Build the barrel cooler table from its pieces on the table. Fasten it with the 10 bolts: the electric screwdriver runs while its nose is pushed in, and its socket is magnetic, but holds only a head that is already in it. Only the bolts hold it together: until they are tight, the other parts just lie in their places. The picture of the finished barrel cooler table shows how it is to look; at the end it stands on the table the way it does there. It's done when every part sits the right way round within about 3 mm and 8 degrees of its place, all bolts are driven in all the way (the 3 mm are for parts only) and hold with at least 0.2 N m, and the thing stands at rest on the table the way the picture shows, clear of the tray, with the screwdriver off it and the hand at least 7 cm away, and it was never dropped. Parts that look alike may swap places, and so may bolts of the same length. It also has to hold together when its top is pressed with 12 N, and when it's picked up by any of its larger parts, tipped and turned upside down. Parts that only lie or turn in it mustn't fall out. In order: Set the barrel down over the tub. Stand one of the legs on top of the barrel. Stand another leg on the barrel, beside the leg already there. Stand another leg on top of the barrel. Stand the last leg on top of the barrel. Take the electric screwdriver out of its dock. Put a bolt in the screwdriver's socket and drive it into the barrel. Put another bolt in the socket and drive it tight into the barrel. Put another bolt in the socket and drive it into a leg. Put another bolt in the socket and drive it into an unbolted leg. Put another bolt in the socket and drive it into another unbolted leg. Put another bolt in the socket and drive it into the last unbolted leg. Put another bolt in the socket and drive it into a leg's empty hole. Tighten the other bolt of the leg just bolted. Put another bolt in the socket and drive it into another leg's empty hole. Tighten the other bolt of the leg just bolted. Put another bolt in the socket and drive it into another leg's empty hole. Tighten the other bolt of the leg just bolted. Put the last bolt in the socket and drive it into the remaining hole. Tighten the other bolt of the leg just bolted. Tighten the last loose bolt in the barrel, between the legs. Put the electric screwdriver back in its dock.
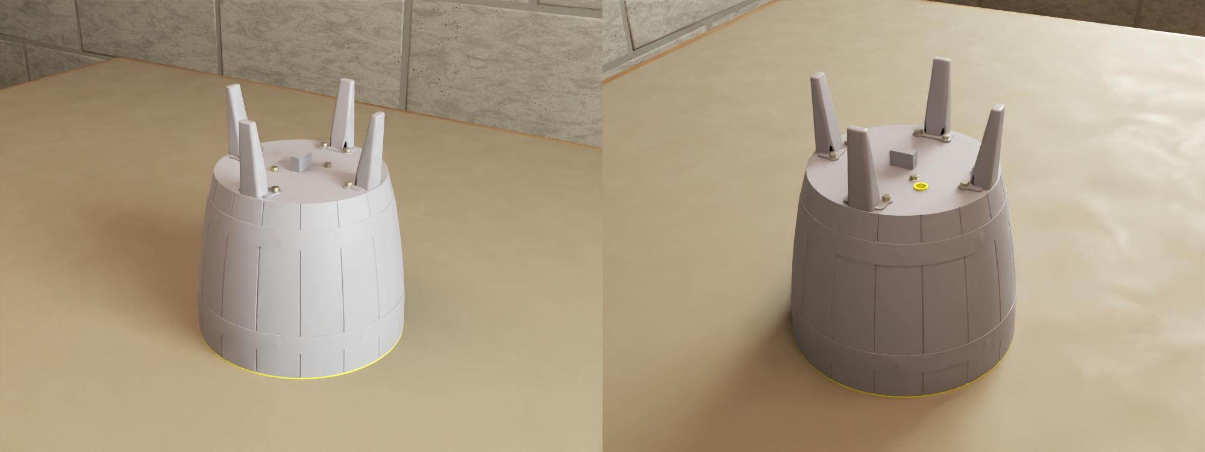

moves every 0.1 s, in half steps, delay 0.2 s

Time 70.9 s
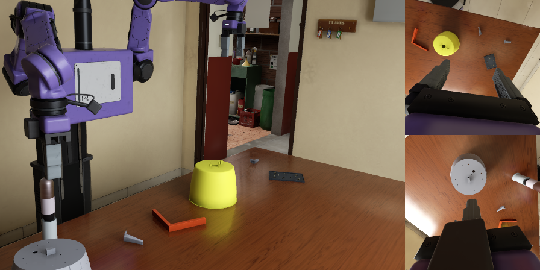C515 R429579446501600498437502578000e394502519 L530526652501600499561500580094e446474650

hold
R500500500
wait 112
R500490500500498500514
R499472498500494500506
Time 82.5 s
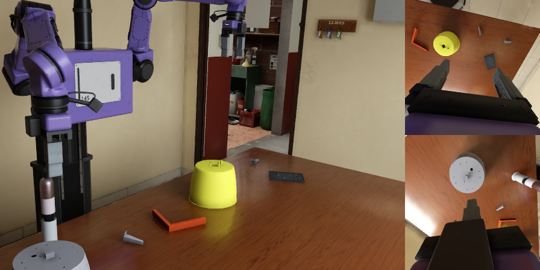C515 R430579446501600499437502578000e394502519 L530526652501600499561500580094e446474650

R499468498500484500496
R498482499500472500500
R498502499500460500514
R497514497500454500500
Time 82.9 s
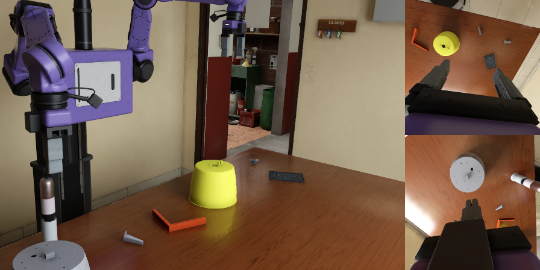C515 R430576446501600499435502576004e393501519 L530526652501600499561500580094e446474650

R499518496500452500506
R499520496500450500500
R499518498500450500504
R498518499500450500500
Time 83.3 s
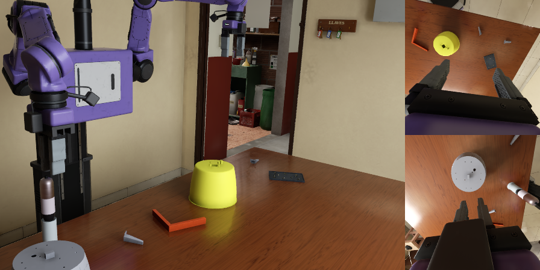C515 R429577445501600499419501559024e392501518 L530526652501600499561500580094e446474650

R498518499500450500500
R497520497500450500500
R499520496500450500500
R499520496500450500500
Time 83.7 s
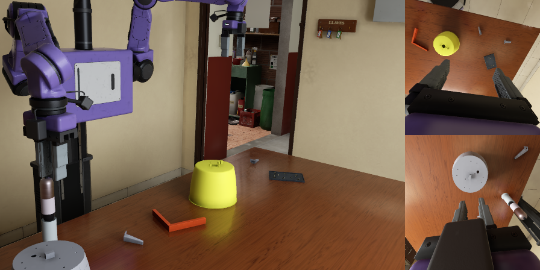C515 R429580445501600499406501535028e391502517 L530526652501600499561500580094e446474650

R499518496500450500505
R499518496502450499500
R499518496500450500497
R499520496500452500500
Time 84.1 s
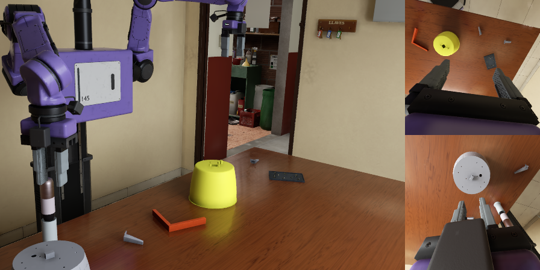C515 R429583445501600500400501507033e389504515 L530526652501600499561500580094e446474650

R499520496500452500500
R499520496499452498500
R499520496499450498500
R499520496500450500500
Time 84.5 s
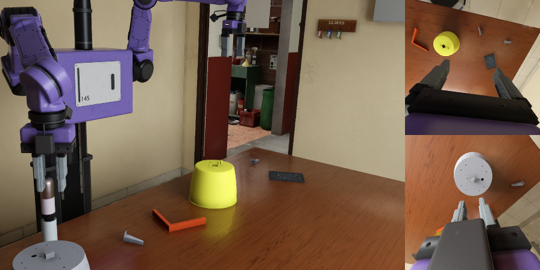C515 R428586444501600501403501477030e388506513 L530526652501600499561500580094e446474650

R499518498500450500500
R499518496500450500500
R499518498500450500500
R499518498500450500500
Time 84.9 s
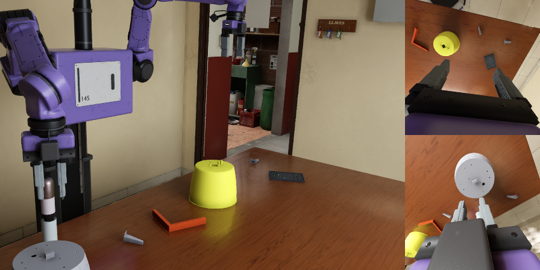C515 R428589443501600501411502454030e387507511 L530526652501600499561500580094e446474650

R499518496500450500500
R499518496500450500500
R499518496500450500500
R499520496500450500500
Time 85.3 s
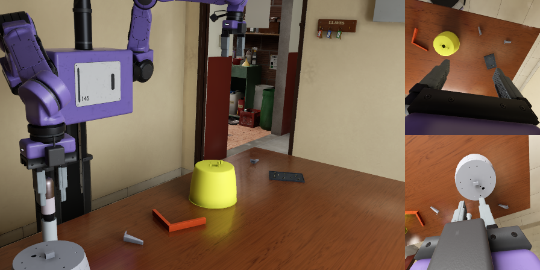C515 R428592443501600501427502431030e385509510 L530526652501600499561500580094e446474650

R499520496500450500500
R499520496500450500500
R499518496499452498500
R499518496499452498500
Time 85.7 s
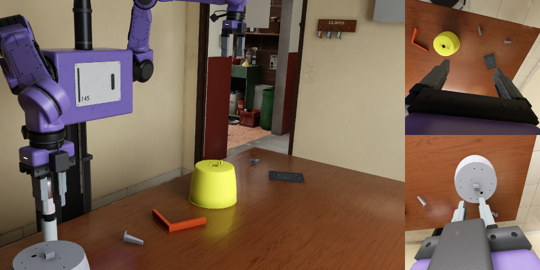C515 R428595442501600502449502414030e384512508 L530526652501600499561500580094e446474650

R497520497500450500500
R497520497500450500500
R497520497500450500500
R499518496500450500500
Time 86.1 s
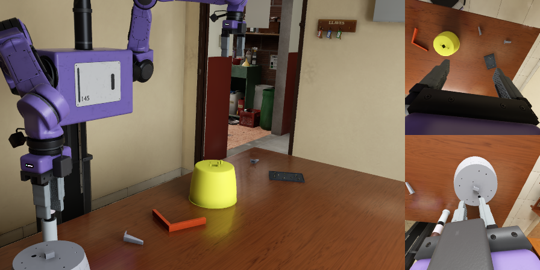C515 R428598441501600502474502403030e383514506 L530526652501600499561500580094e446474650

R501518496500450500500
R499520496498450501500
R499520496499452498500
R498520499499450498500
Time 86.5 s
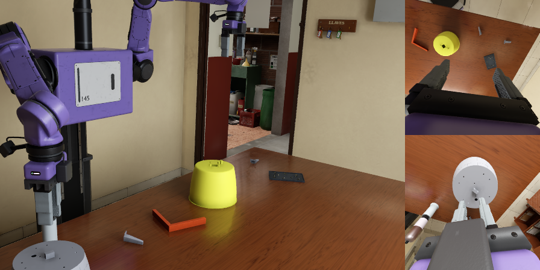C515 R427601441500600502502502400030e382516505 L530526652501600499561500580094e446474650

R499520498500450500500
R499520496498450501500
R499520496500452500500
R499518496500452500500
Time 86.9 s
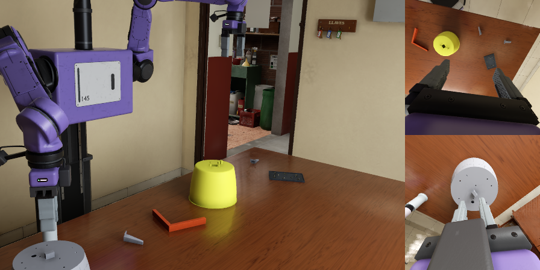C515 R427605440500600502530502404030e381519503 L530526652501600499561500580094e446474650

R499516496500456500500
R499514496498462501500
R499510498500472500500
R500508500500480500500
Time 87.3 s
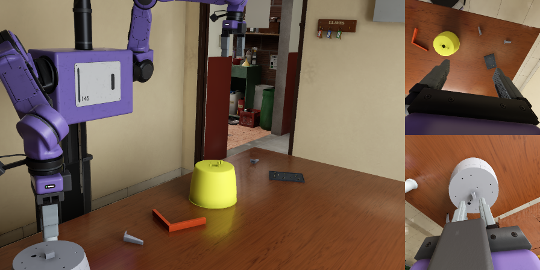C515 R427608439499600502556502417030e381522502 L530526652501600499561500580094e446474650

hold
hold
hold
R500500500
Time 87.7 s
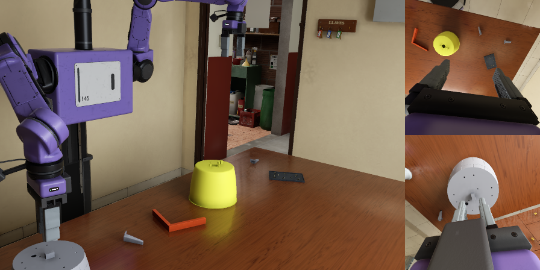C515 R427609439498600501565502424030e381523502 L530526652501600499561500580094e446474650

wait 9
R500500500
R499512498
R499528498
R499544498
R498550499
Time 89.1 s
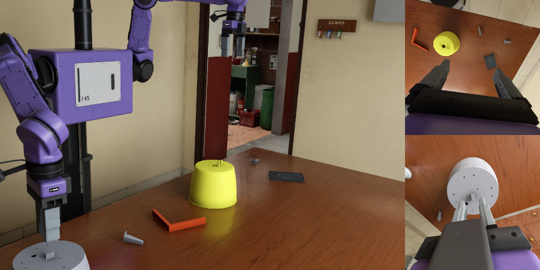C515 R427610439498600501565502424030e381524502 L530526652501600499561500580094e446474650

R499546498
R500538500
R500526500
R498516501
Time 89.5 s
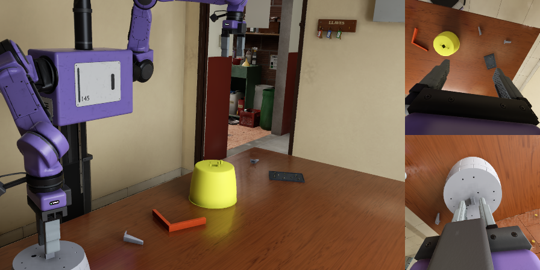C515 R427617439498600502565502424030e382527501 L530526652501600499561500580094e446474650

R498510501
R498508501
hold
R500504500
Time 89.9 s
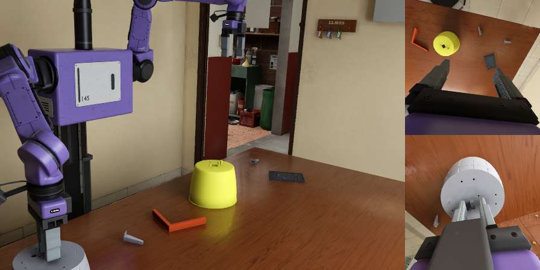C515 R427620439498600501565502424030e383529501 L530526652501600499561500580094e446474650

hold
R500502500
hold
hold
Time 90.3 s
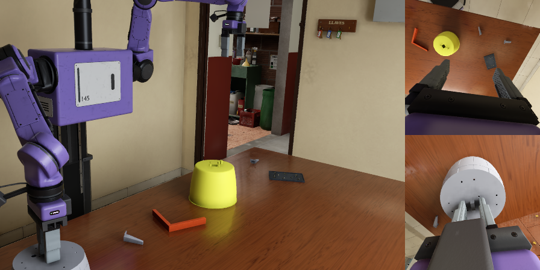C515 R427621439498600501565502424030e383530501 L530526652501600499561500580094e446474650

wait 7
R500500500499500498470
hold
hold
hold
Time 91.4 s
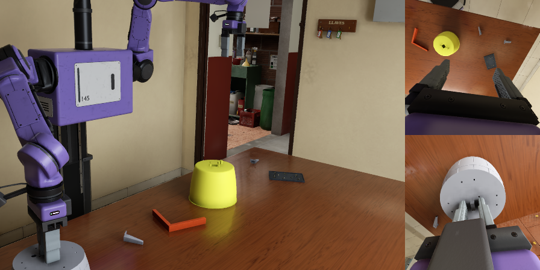C515 R427621439499600501565502424012e383530501 L530526652501600499561500580094e446474650

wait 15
R500498500
R500490500
R500482500
R500476500
R500476500
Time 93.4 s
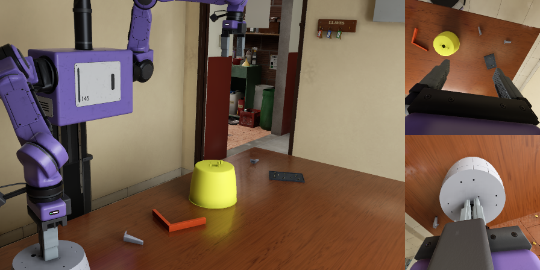C515 R427621439499600501565501424007e382529501 L530526652501600499561500580094e446474650

R500482500
hold
hold
hold
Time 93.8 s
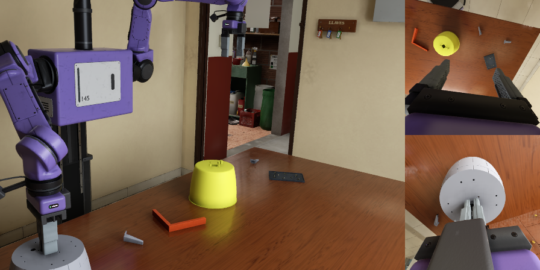C515 R427617439499600501565501424007e382527501 L530526652501600499561500580094e446474650

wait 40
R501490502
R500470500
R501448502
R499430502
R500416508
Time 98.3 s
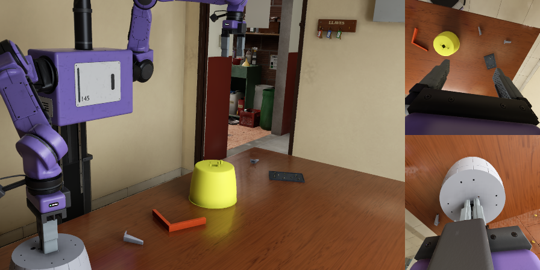C515 R427616439499600501565501424007e381526501 L530526652501600499561500580094e446474650

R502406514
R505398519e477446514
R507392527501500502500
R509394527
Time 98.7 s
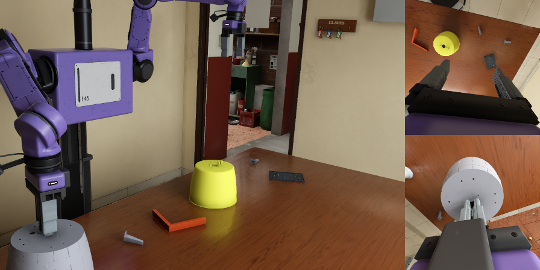C515 R427604439500600501565501424009e379519503 L530526652501600499561500580094e446474650

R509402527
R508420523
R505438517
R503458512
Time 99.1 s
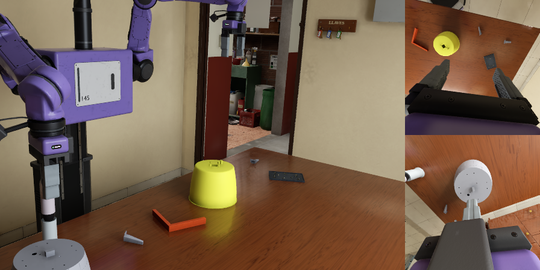C515 R428586444499600501565501424000e375509506 L530526652501600499561500580094e446474650

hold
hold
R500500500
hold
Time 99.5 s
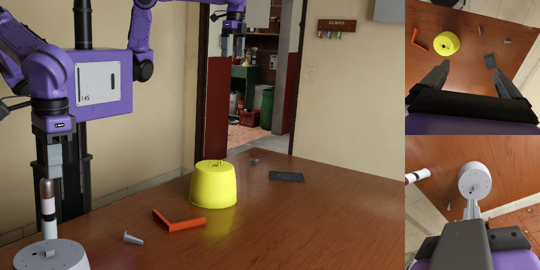C515 R429579446499600501565501424000e375507508 L530526652501600499561500580094e446474650

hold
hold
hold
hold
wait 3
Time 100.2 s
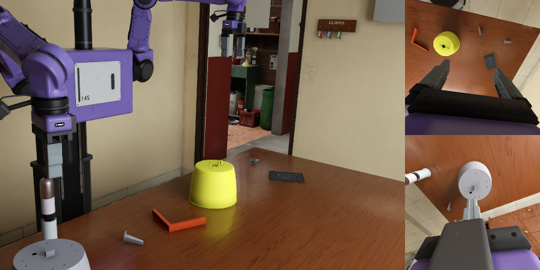C515 R429579446499600501565502424000e375507508 L530526652501600499561500580094e446474650

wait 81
R500500500500500500514
R498500499500500500507
R497504495
R496526491500500500507
R495552489500500500512
R495574489
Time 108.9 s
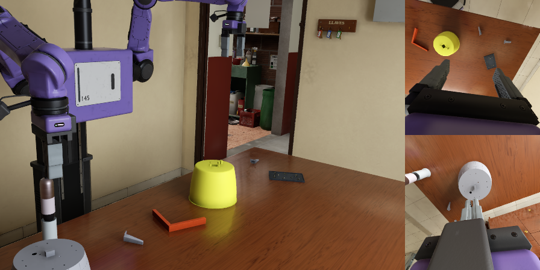C515 R429579445499600501565502424004e375507508 L530526652501600499561500580094e446474650

R495582489500500500506
R495584489
R495584489499500498505
R495582489
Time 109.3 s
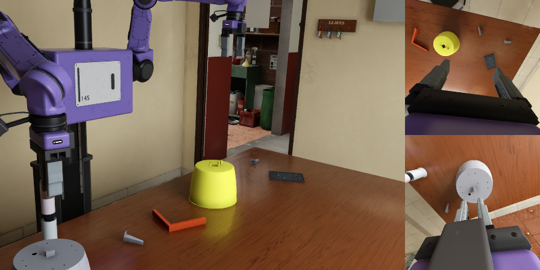C515 R428589444499600501565502424022e376511506 L530526652501600499561500580094e446474650

R495580489498500499503
R495570489
R496556493
R497534497500500500500
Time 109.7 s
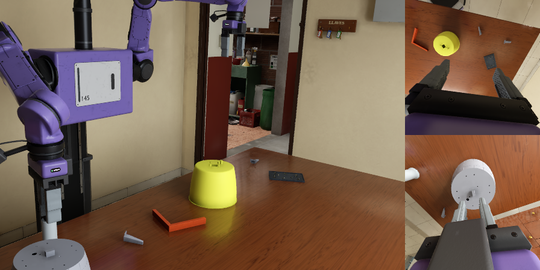C515 R427602442499600501565502424030e378517503 L530526652501600499561500580094e446474650

hold
R500506500
R500502500
hold
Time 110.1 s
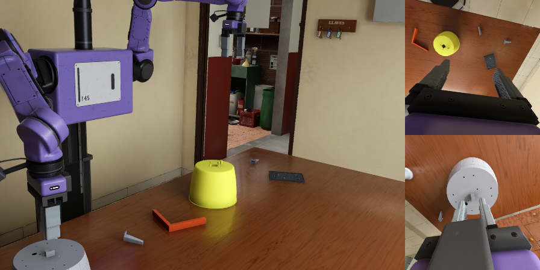C515 R426609441499600501565501424030e379521502 L530526652501600499561500580094e446474650

hold
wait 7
R500504500
R498518501
R498534499
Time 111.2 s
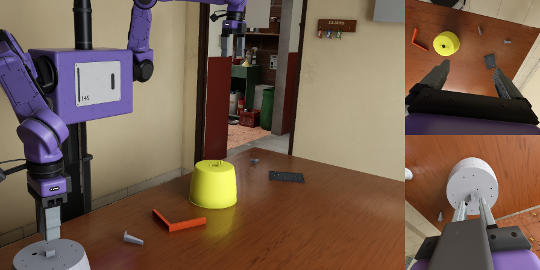C515 R426610441499600501565501424030e379521502 L530526652501600499561500580094e446474650

R498546499
R497548497
R499540498
R500530500
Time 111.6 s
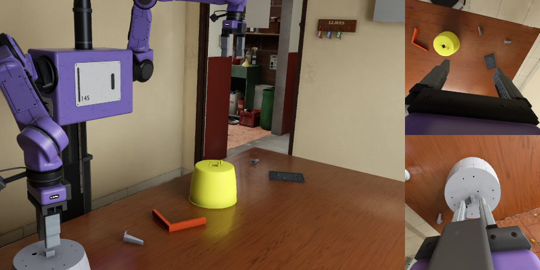C515 R426615441499600501565502424030e380523501 L530526652501600499561500580094e446474650

R501520502
R501512502
R500508500
R498506501
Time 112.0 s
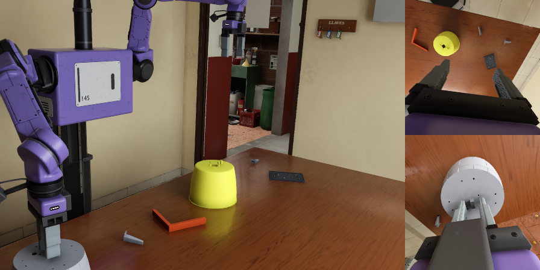C515 R426620441499600501565502424030e381527501 L530526652501600499561500580094e446474650

R498508501
hold
R501504502
hold
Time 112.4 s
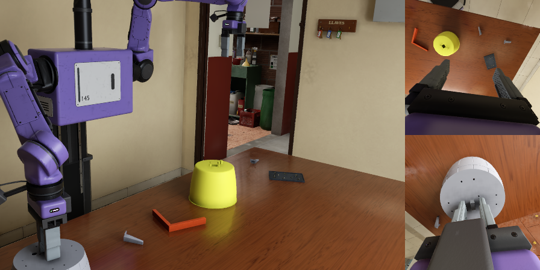C515 R426621441499600501565501424030e381527501 L530526652501600499561500580094e446474650

hold
hold
R500500500
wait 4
R500500500500500500493
hold
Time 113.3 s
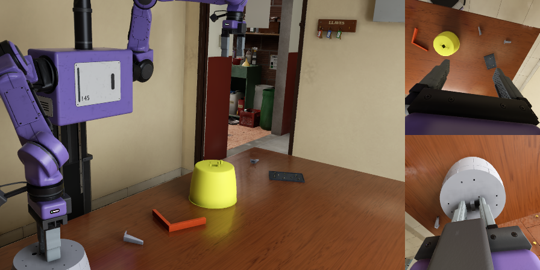C515 R426621441499600501565501424030e381527501 L530526652501600499561500580094e446474650

R500500500500500500493
hold
R500500500500500500494
hold
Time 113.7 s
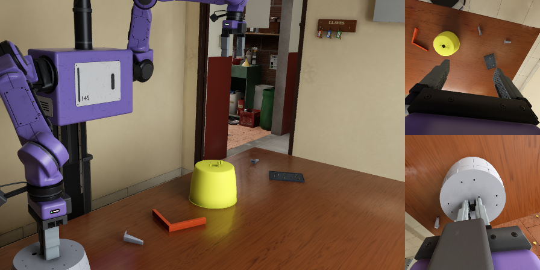C515 R426621441499600501565501424016e381527501 L530526652501600499561500580094e446474650

R500500500500500500497
hold
R498500501500500500497
hold
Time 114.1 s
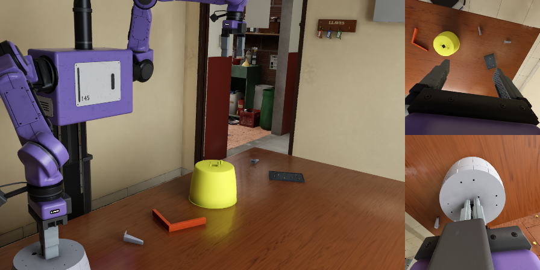C515 R426621441499600501565501424007e381527501 L530526652501600499561500580094e446474650

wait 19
R500500500
hold
hold
hold
hold
hold
hold
